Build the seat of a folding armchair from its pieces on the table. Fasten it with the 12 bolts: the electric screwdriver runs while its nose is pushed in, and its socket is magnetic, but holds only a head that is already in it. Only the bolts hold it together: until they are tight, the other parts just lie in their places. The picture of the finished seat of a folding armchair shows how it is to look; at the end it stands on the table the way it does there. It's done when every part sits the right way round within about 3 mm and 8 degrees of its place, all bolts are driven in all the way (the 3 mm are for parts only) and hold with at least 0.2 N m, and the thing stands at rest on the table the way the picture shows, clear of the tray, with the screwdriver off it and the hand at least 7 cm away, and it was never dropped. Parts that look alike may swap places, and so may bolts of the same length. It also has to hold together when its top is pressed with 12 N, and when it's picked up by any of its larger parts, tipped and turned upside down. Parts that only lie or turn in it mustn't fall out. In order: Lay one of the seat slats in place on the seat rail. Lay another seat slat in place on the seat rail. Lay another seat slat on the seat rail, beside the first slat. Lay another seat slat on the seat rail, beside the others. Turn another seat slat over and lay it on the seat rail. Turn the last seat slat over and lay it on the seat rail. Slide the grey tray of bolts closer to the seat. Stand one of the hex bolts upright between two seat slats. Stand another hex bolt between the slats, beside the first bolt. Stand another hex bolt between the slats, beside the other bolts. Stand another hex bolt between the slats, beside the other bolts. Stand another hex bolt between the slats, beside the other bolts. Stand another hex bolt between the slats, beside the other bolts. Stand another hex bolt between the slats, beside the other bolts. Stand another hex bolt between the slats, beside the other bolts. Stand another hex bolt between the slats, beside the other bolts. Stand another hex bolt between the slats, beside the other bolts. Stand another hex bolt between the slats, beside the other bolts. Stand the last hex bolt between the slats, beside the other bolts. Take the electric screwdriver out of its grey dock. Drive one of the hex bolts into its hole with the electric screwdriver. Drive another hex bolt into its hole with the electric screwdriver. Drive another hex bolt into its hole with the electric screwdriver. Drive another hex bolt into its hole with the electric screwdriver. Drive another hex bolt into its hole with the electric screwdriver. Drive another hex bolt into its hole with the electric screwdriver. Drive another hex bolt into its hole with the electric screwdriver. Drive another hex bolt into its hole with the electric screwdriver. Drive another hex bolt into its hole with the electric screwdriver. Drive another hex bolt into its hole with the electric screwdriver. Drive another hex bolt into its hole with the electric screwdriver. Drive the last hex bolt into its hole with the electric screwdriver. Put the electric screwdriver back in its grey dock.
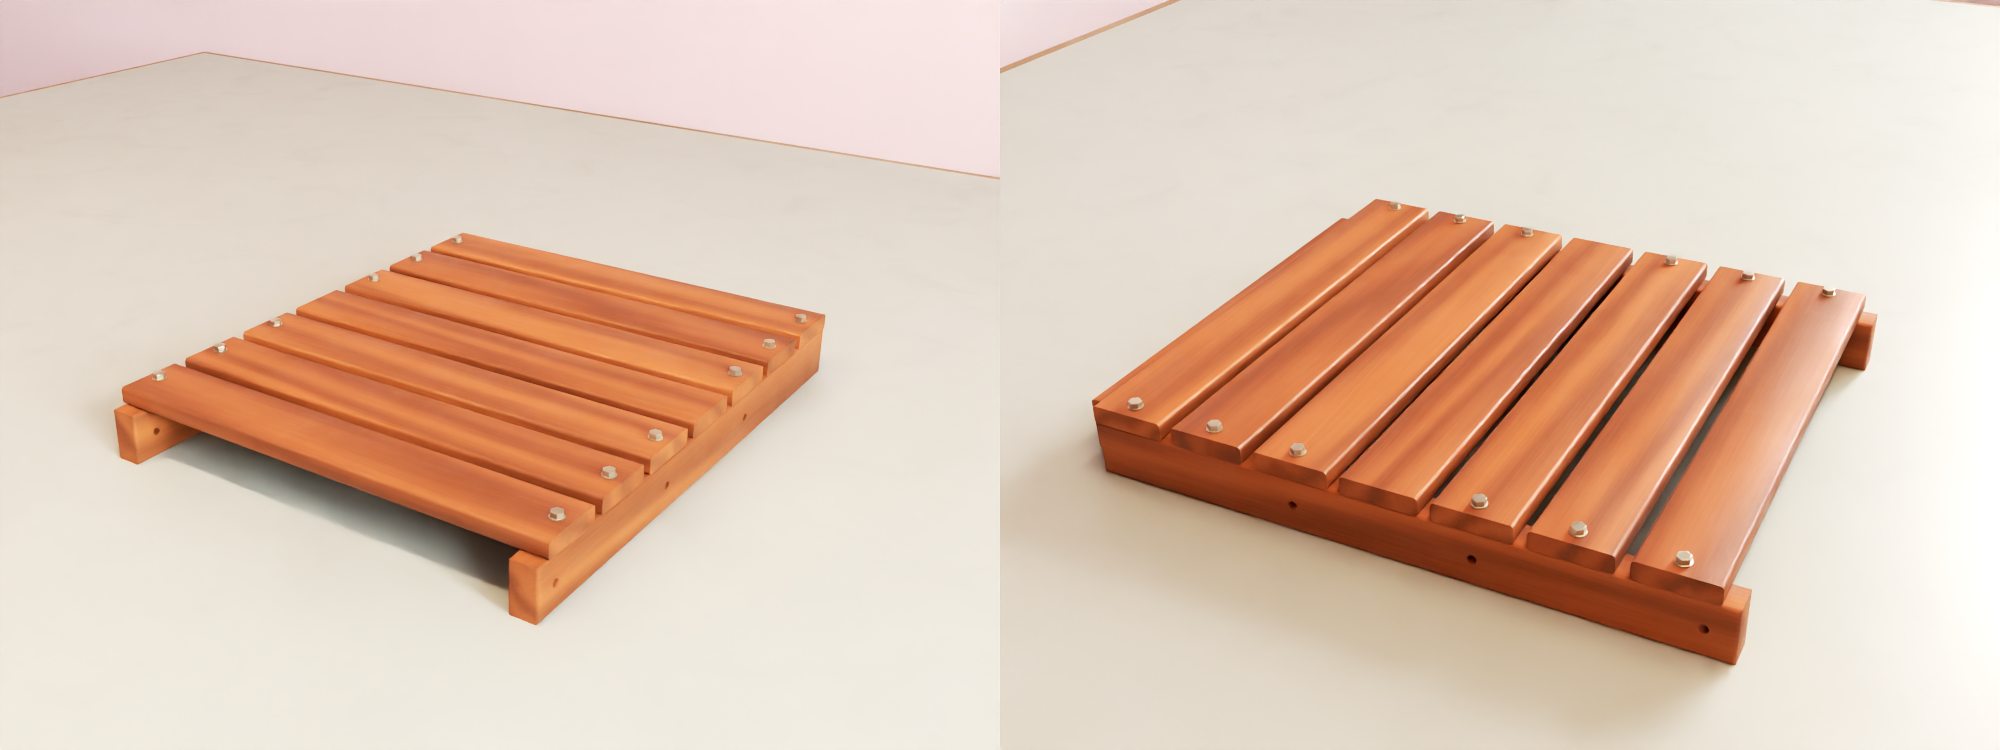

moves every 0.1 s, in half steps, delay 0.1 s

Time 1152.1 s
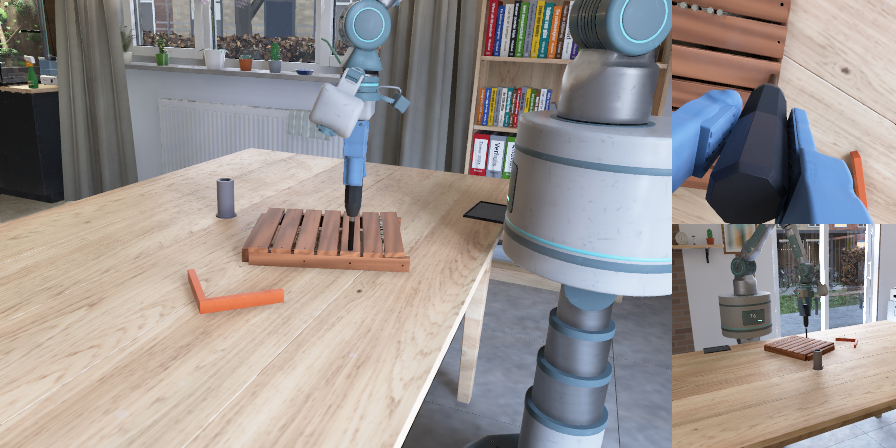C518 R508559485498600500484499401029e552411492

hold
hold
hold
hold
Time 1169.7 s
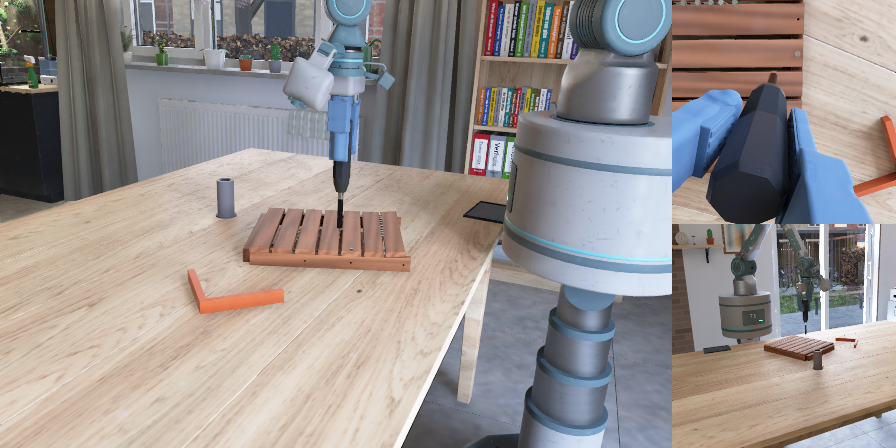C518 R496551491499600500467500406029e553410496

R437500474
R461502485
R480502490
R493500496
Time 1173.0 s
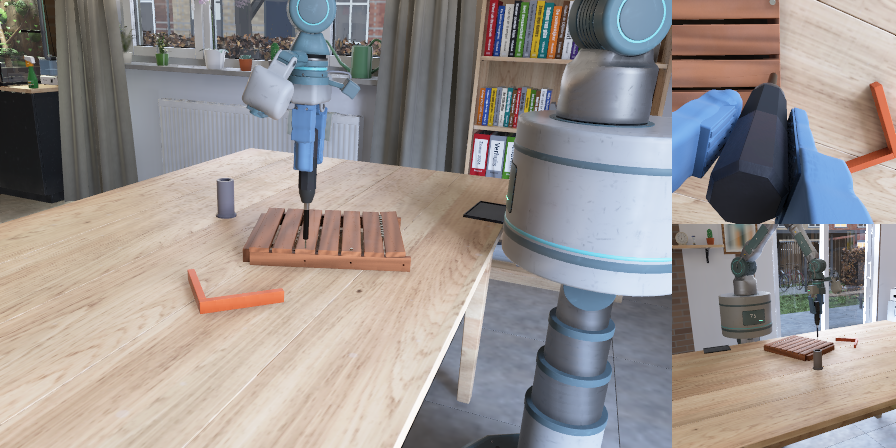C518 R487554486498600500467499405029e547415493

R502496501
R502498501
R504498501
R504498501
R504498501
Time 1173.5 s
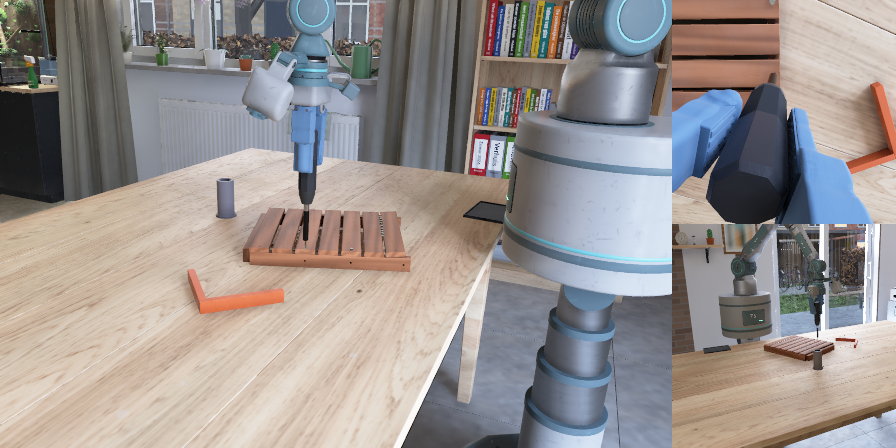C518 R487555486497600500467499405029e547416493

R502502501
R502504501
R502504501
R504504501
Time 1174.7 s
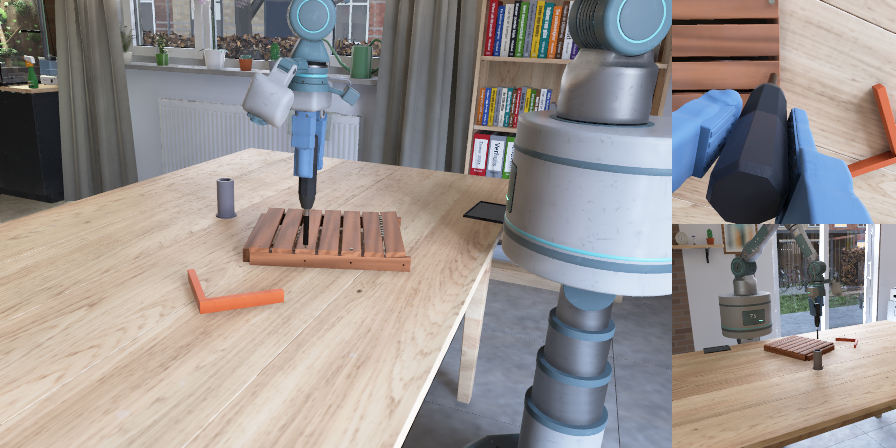C518 R487557486497600500467499405029e546417493

hold
hold
hold
R501500502
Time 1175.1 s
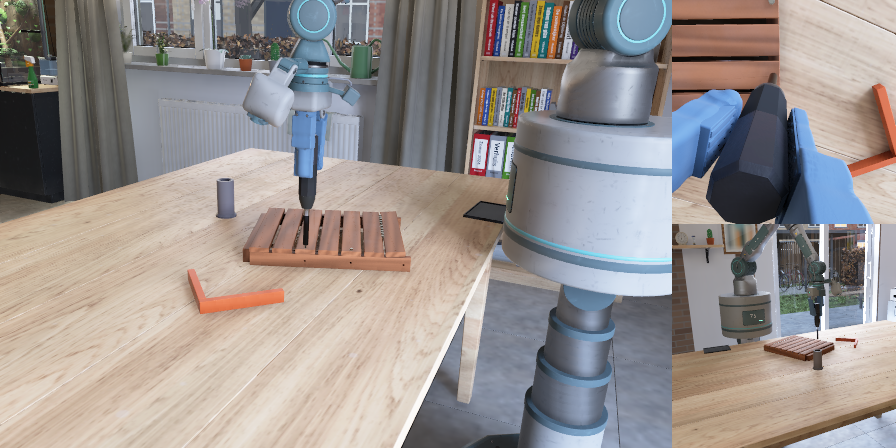C518 R487557486497600500467499405029e546417493

R501504502
R503506503
R504506501
hold
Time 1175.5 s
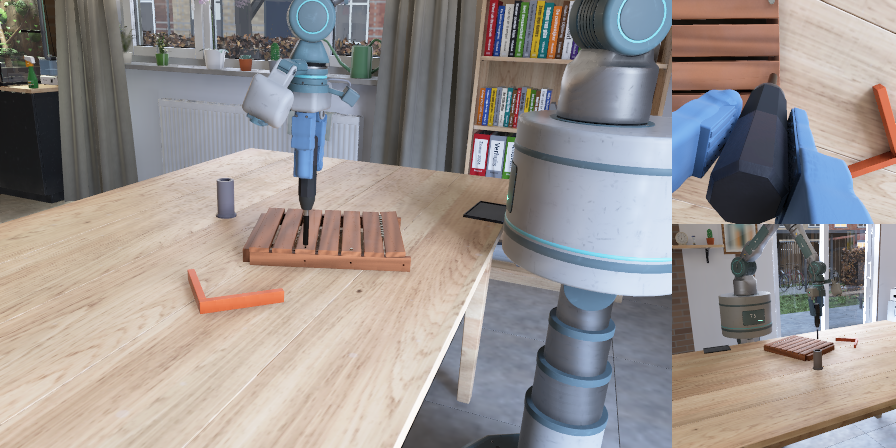C518 R487557486497600500467499406029e545417493

R502506501
hold
R503506503
hold
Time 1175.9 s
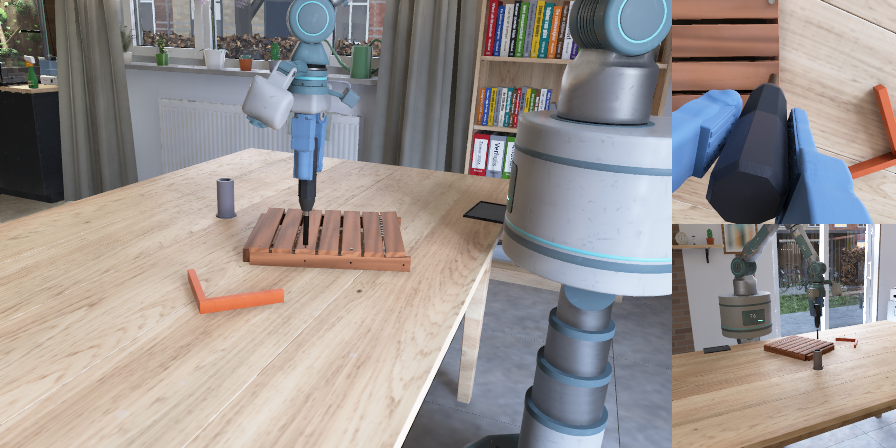C518 R487558486498600500467499405029e545418493

R503506503
hold
R504506501
hold
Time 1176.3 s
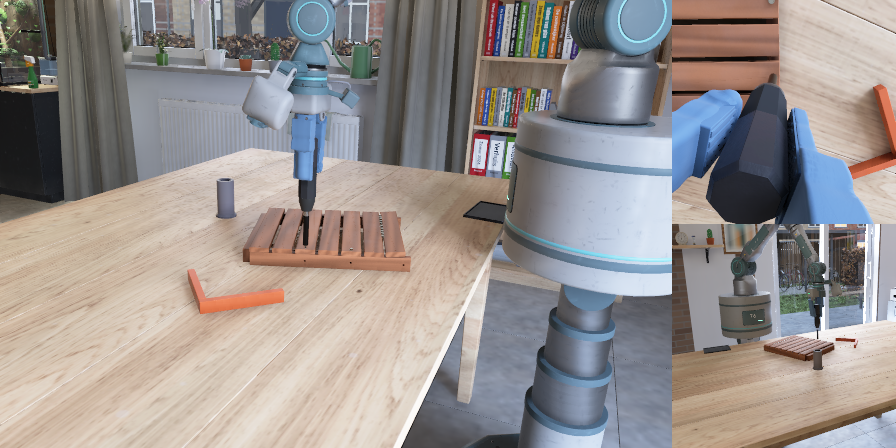C518 R487558486498600500467499406029e545418493

R504508501
hold
hold
hold
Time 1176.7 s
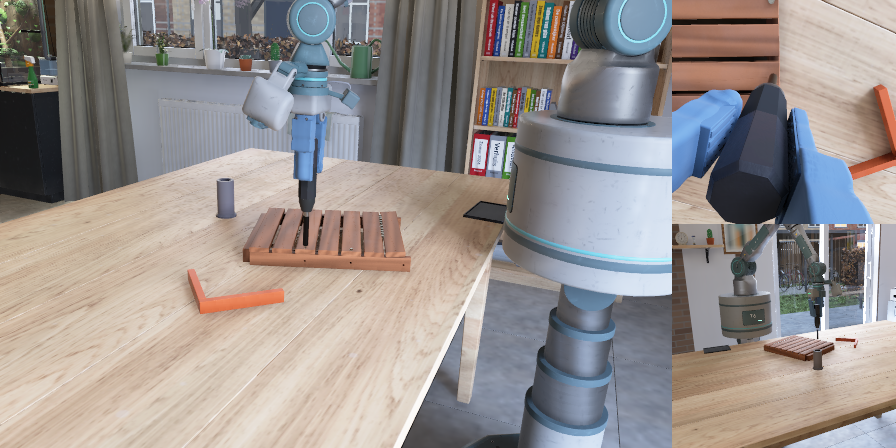C518 R487558486497600500467499405029e545418493

hold
hold
hold
hold
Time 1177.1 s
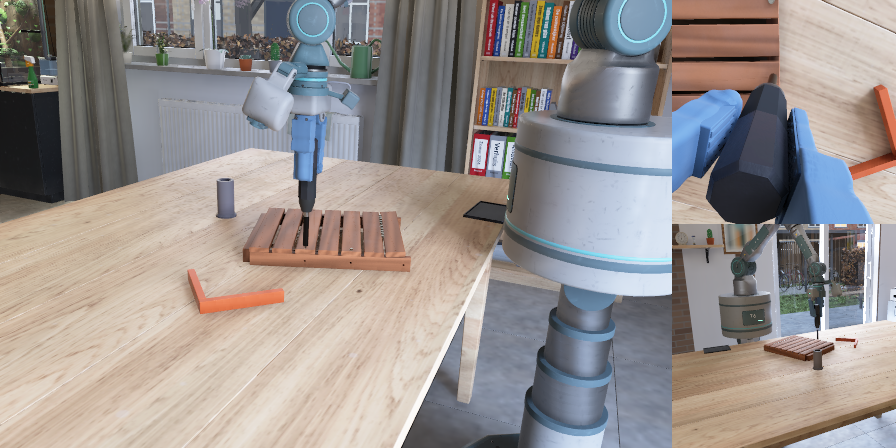C518 R487558486497600500467499405029e545418493

hold
R503508503
hold
hold
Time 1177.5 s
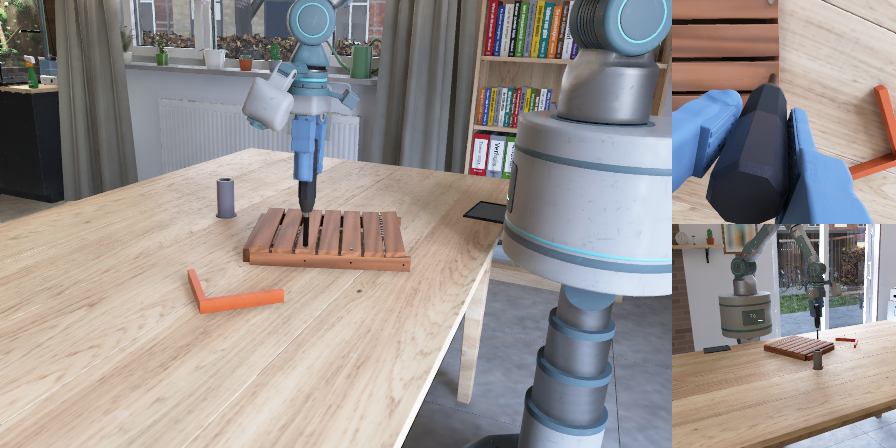C518 R487558486498600500467499405029e545418493

hold
hold
hold
hold
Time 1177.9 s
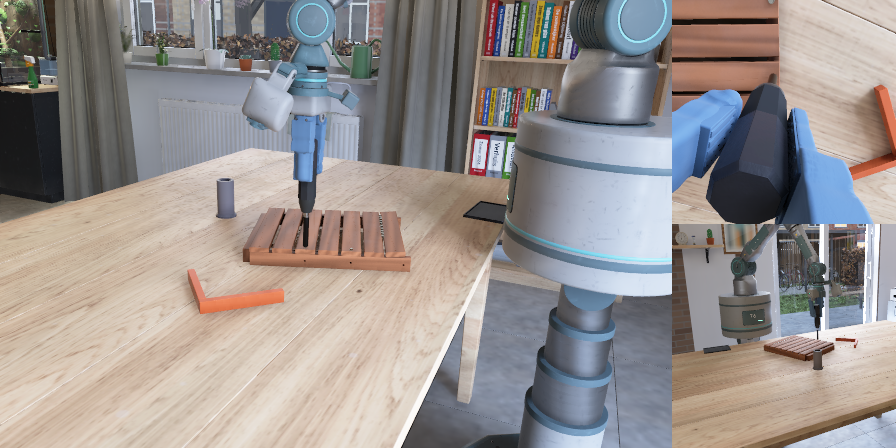C518 R487559486498600500467499406029e545418493

R504508501
hold
hold
hold
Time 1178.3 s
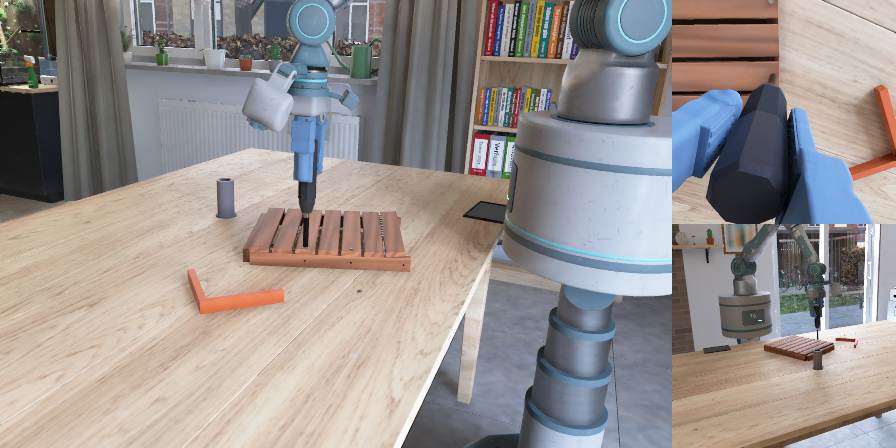C518 R487559486497600500467499406029e545418493

hold
hold
R503508503
hold
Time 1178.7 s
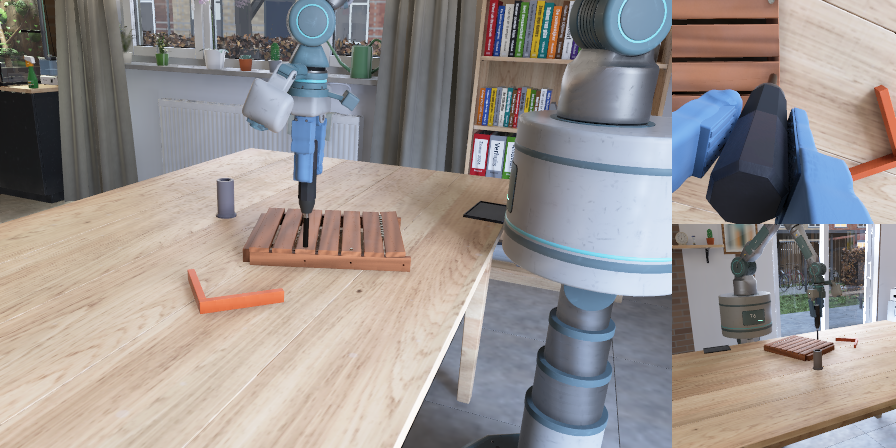C518 R487559486498600500467499405029e544418493

hold
hold
hold
hold
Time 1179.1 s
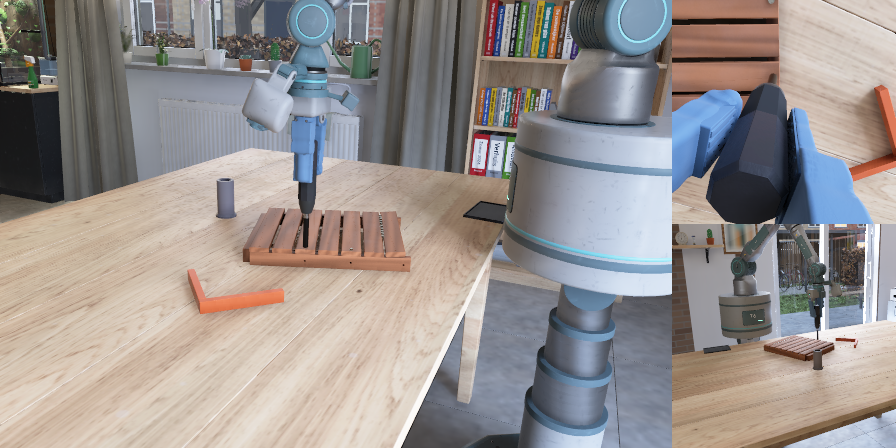C518 R487559486498600500467499406029e544418493

R504508501
hold
hold
hold
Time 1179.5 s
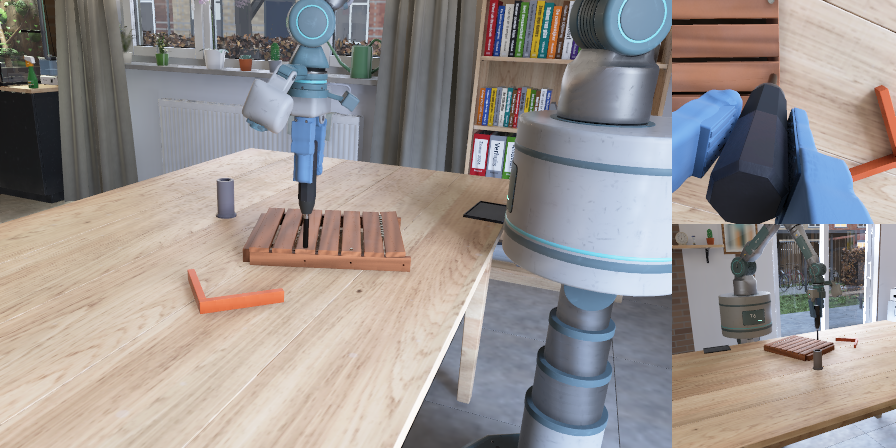C518 R487559486498600500467499406029e544418493

hold
R503508503
hold
hold
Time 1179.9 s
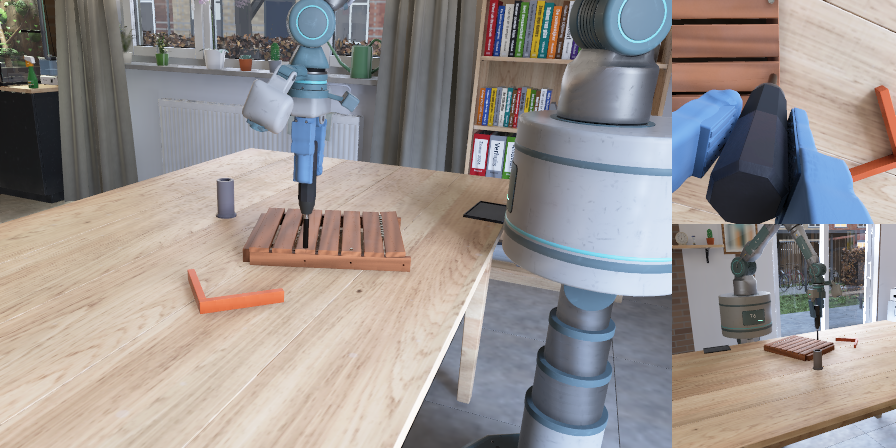C518 R487559486498600500467499405029e544418493

hold
hold
hold
hold
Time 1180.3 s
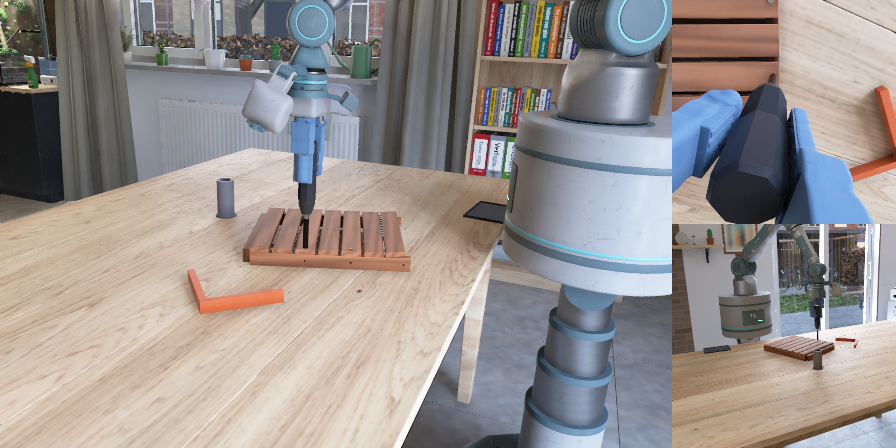C518 R486559486498600500467499405029e544418493

hold
hold
hold
hold
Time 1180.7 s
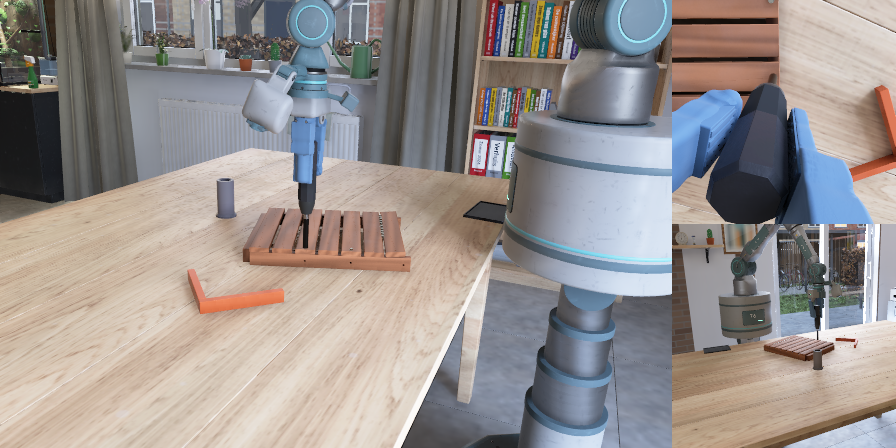C518 R486559486498600500467499405029e544418493

hold
hold
hold
hold
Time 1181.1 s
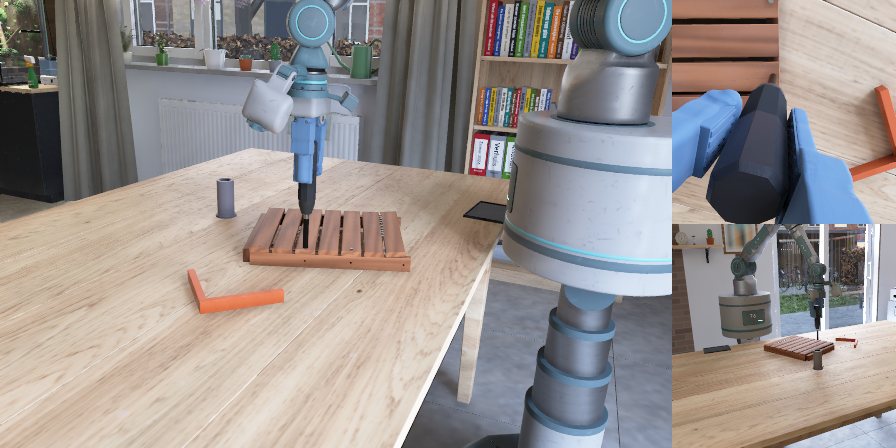C518 R486559486498600500467499405029e544418493

hold
hold
hold
hold
hold
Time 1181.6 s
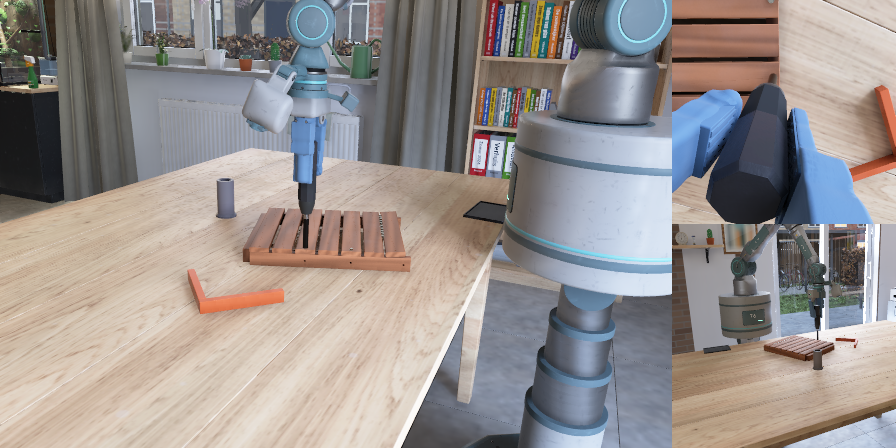C518 R486559486498600500467499405029e544418493

hold
hold
hold
hold
hold
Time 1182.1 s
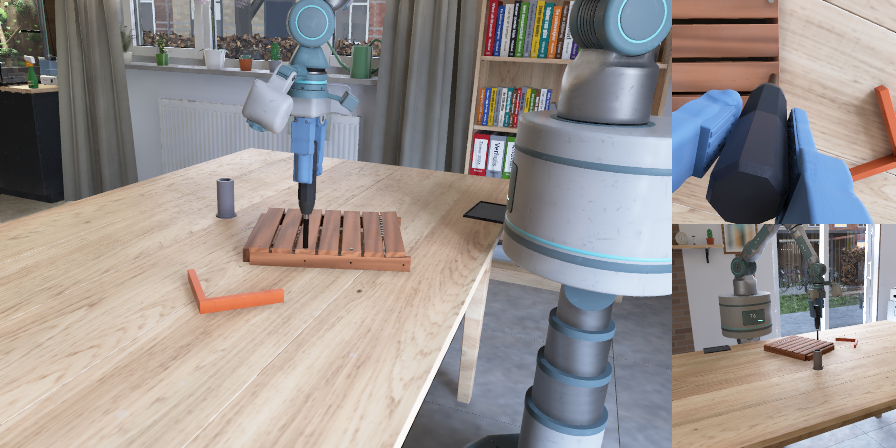C518 R486559486498600500467499406029e544418493

hold
hold
hold
hold
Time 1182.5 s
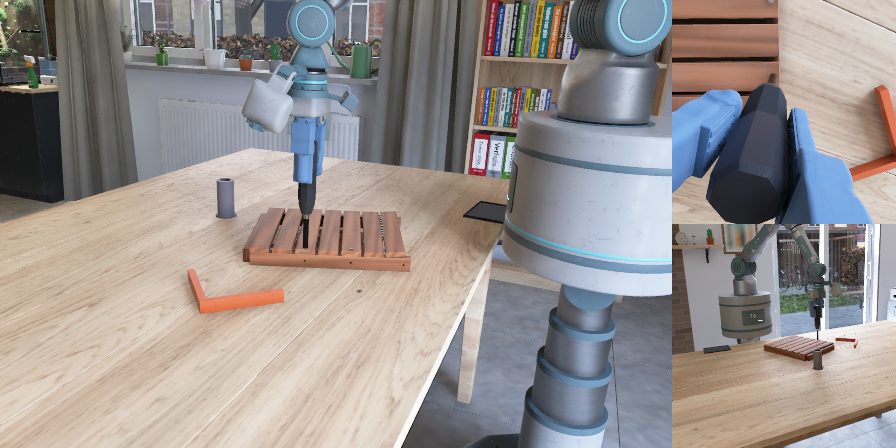C518 R486559486498600500467499406029e544418493

hold
hold
hold
hold
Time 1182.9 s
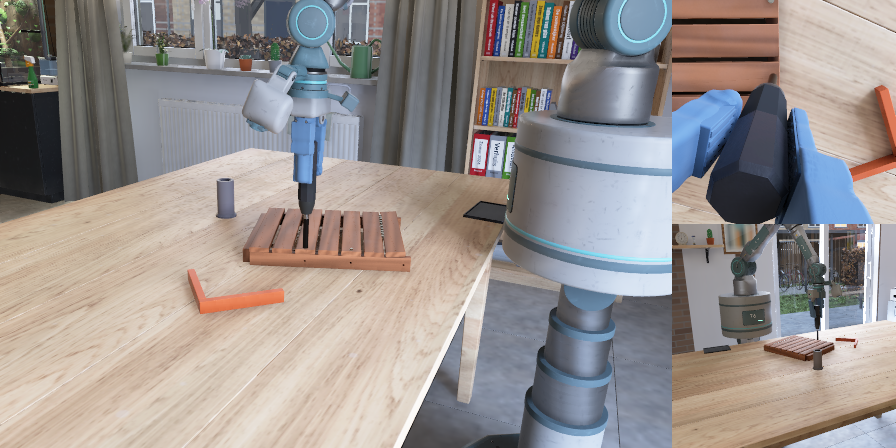C518 R486559486498600500467499406029e544418493

hold
hold
hold
hold
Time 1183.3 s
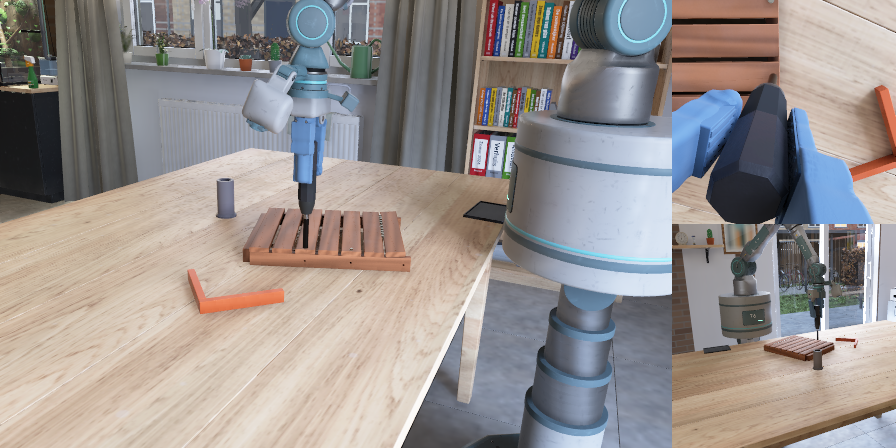C518 R486559486498600500467499406029e544418493

hold
hold
hold
hold
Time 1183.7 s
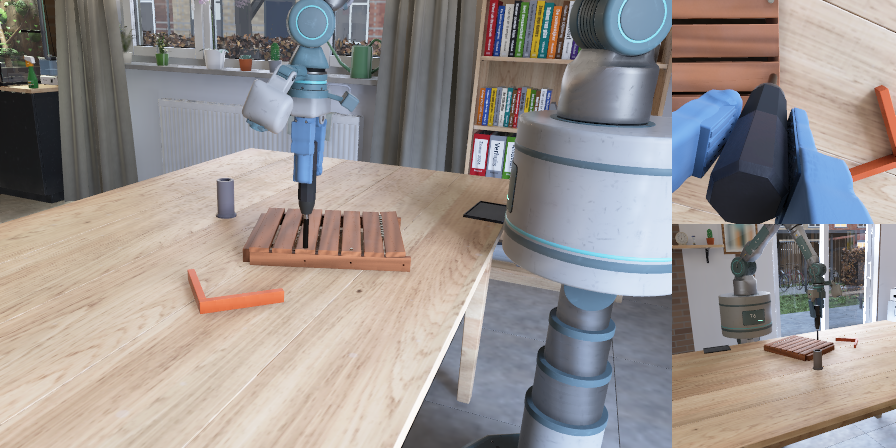C518 R486559486498600500467499406029e544418493

hold
hold
hold
hold
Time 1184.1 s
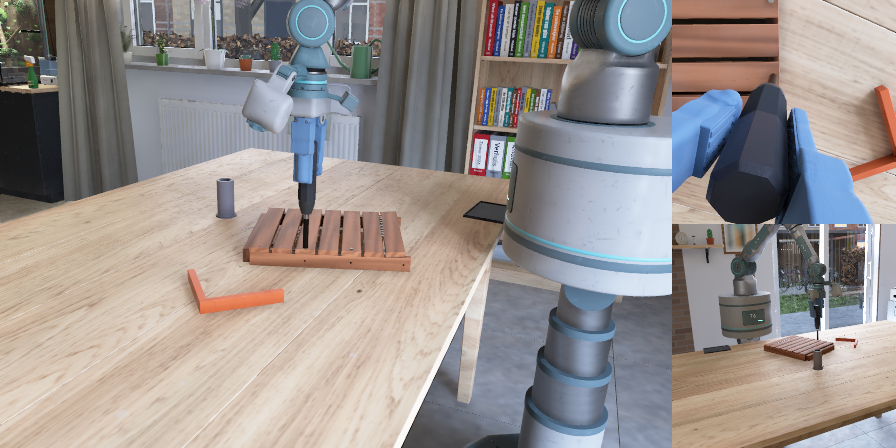C518 R486559486498600500467499406029e544418493

hold
hold
hold
hold
hold
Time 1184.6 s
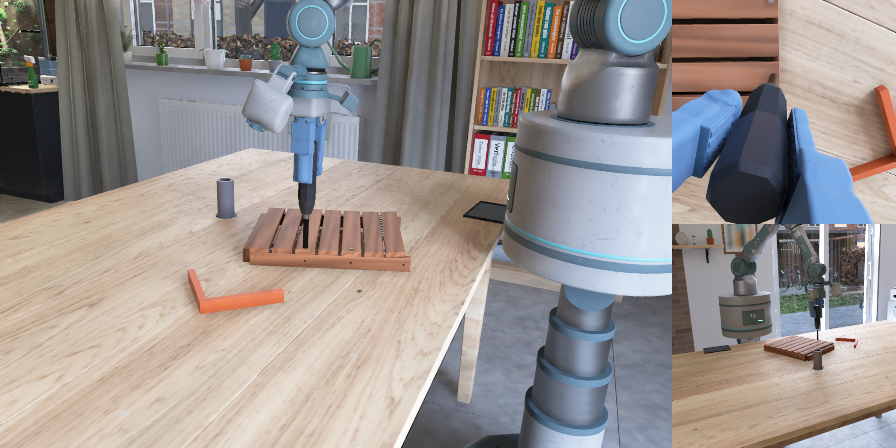C518 R486559486498600500467499406029e544418493

hold
R504502501
R507496504501500502500
R515494506498500508500
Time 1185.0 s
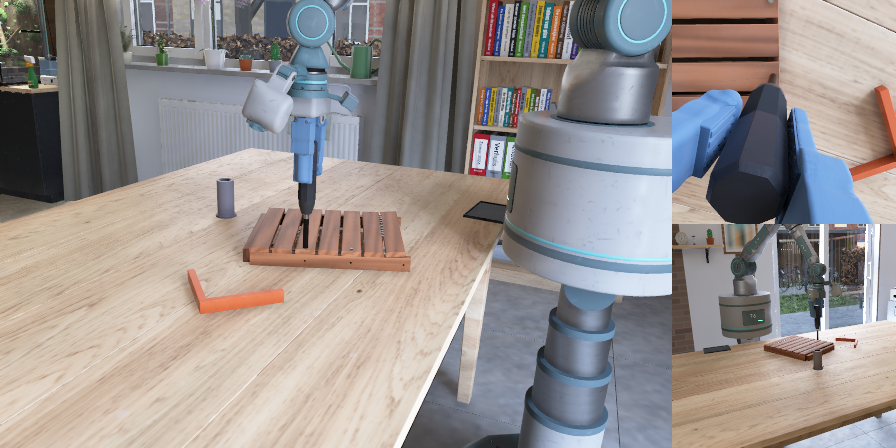C518 R487559486497600500467499406029e545418493

R524492511494500515500
R527494514493500519500
R528498512493500517500
R525498509494500513500
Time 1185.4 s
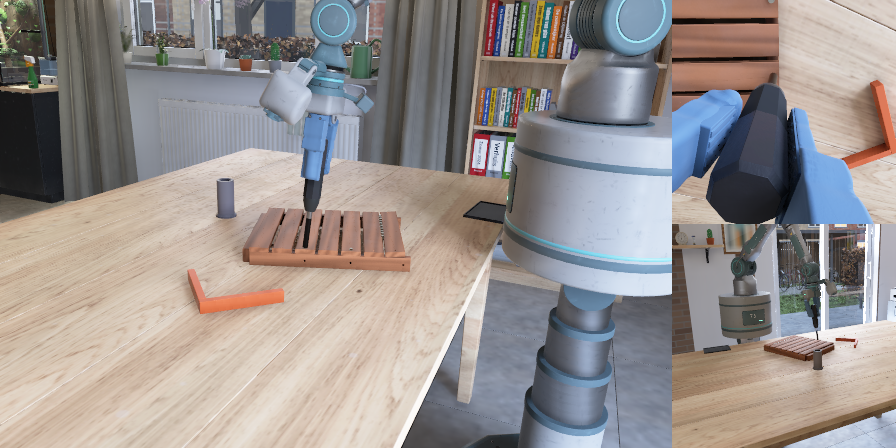C518 R491558488484599493468489406029e550412497

R523498508497500510500
R518498509500500508500
R516498511500502506500
R514498510498500506500
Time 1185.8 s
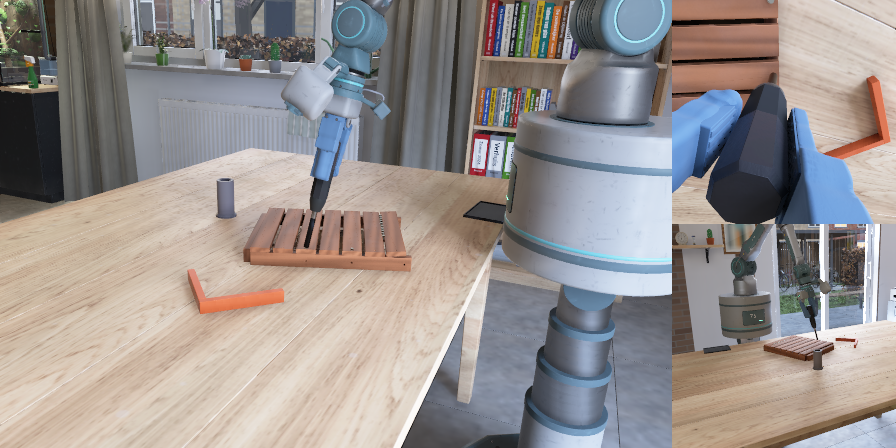C518 R494558489476597490469483406029e552411498

R513500512500500506500
R516502511501500504500
R516502509501500504500
R516500509500500506500
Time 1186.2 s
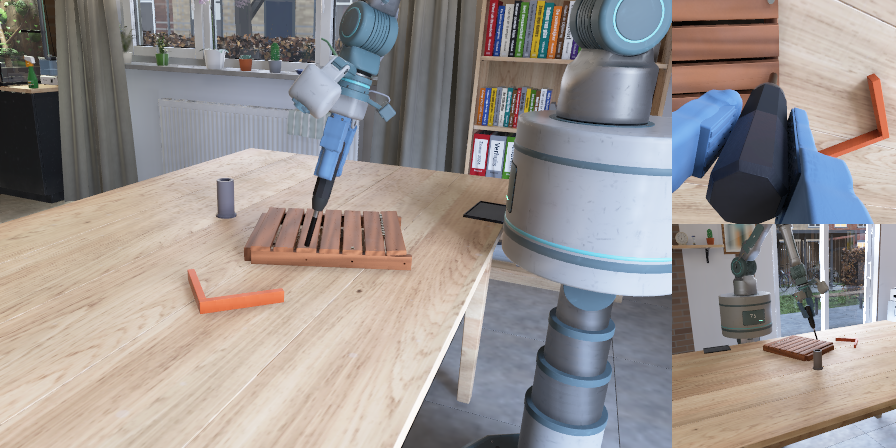C518 R495558491473596489470481407029e552410500

R516502509500502506500
R516502509500502508500
R517502507500500508500
R517502507500500506500
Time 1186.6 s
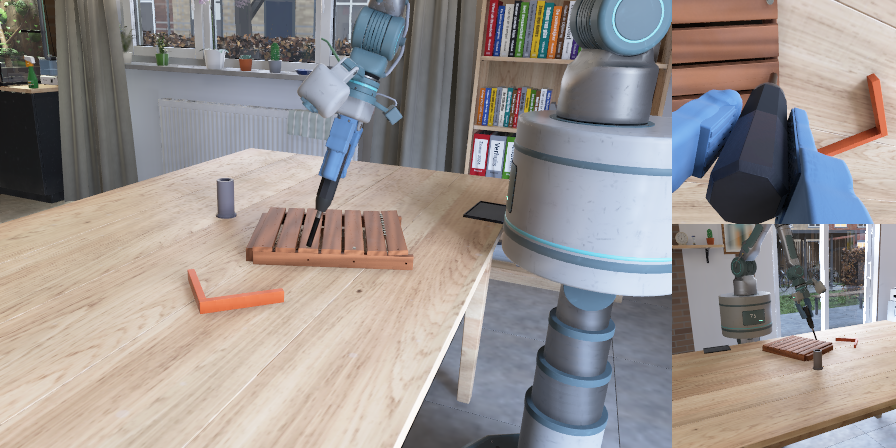C518 R497559492468594487470477407029e553410501

R515502506498500506500
R515502506498500506500
R515502506498502506500
R517504507497502510500
